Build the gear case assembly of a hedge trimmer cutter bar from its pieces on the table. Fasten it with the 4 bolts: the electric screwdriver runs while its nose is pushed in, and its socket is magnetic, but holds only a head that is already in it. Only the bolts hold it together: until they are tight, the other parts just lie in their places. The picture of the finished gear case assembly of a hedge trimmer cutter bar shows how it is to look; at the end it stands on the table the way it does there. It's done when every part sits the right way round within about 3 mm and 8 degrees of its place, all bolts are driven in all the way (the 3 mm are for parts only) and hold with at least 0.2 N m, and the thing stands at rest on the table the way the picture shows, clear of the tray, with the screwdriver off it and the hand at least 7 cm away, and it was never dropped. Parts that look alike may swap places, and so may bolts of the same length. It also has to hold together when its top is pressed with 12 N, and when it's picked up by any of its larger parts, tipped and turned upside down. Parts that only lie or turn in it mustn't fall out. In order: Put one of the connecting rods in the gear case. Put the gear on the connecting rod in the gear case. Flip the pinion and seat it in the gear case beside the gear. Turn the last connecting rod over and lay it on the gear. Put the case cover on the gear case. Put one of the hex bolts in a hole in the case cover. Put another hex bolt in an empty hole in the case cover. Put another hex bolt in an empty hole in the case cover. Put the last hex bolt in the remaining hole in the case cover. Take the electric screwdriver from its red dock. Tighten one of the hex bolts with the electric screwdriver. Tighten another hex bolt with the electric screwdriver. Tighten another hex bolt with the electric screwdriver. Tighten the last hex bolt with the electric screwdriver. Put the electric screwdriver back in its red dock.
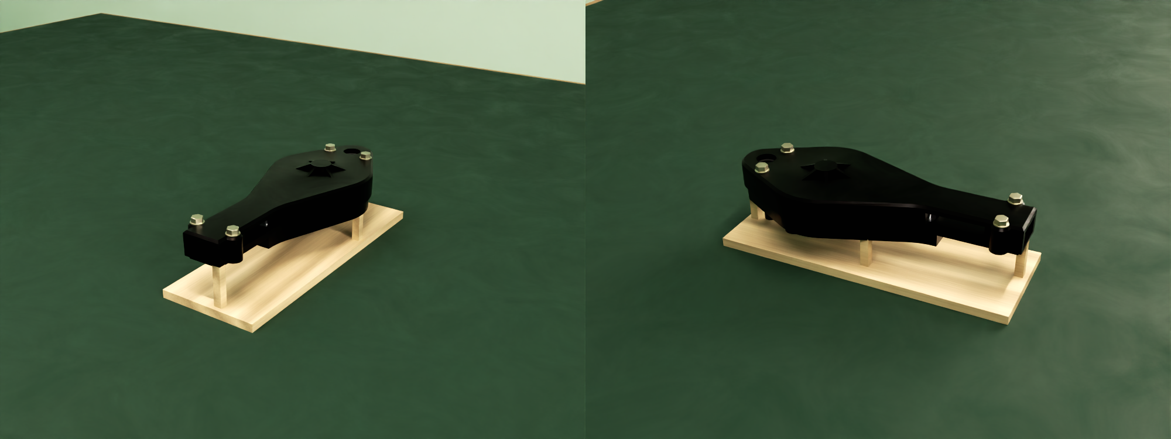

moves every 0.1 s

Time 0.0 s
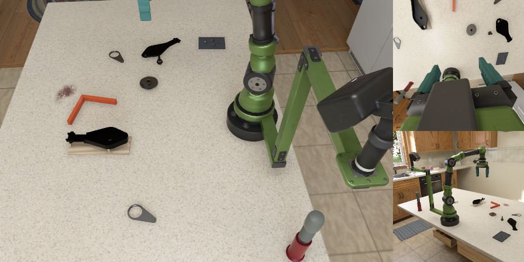C550 R465630470500600500492500600094e537591448

hold
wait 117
R500502497500499500460
R499507490500497500460
R497514480500495500460
R496523470500492500500
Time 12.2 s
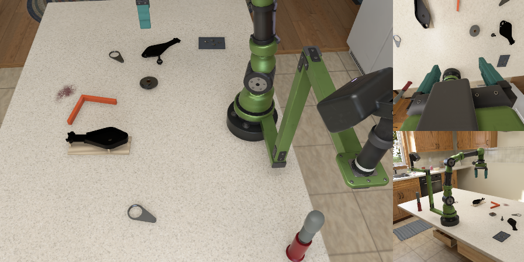C550 R464634464500600500487500599091e538591447

R496529464500490500500
R495530461500489500460
R494530460500489500460
R495530457500489500467
R497530456499489500500
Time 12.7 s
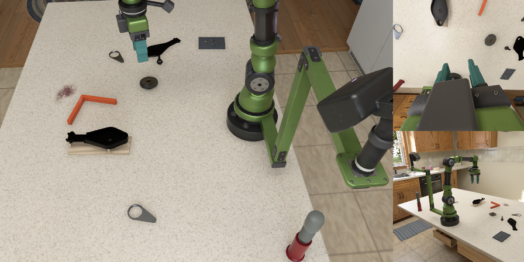C550 R462651442500600501467500594039e539591445

R498530457499489500500
R498530459500488501500
R496530459500488501500
R495529459499489500500
R496530459499489500500
